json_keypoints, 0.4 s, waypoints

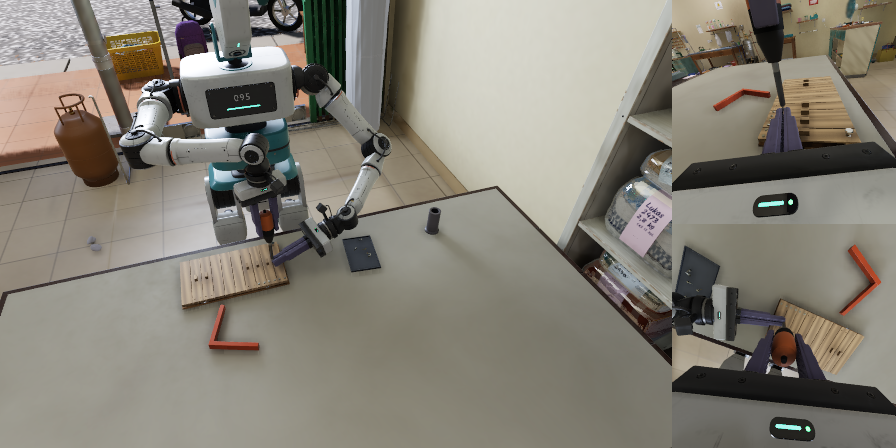R 477 -1 955, -1 0 -100, 29 -96 0, 38. L 474 10 816, 23 -94 -25, -97 -24 0, 2. Base. Camera 1398 -36 1761, -73 18 -66, 26 97 -2
{"right": {"points": [478.1, -0.6, 1074.5, 469.0, 26.6, 954.5, 485.6, -28.4, 954.5]}, "left": {"points": [445.8, 122.6, 846.4, 463.2, 7.2, 816.4, 484.1, 12.4, 816.4]}, "base": [0.0, 0.0, 0.000]}

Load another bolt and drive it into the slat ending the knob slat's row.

{"right": {"points": [477.5, -0.8, 1072.1, 470.3, 21.8, 952.1, 484.3, -23.7, 952.2]}, "left": {"points": [446.0, 122.1, 848.0, 464.1, 6.7, 818.6, 483.6, 11.5, 818.7]}}
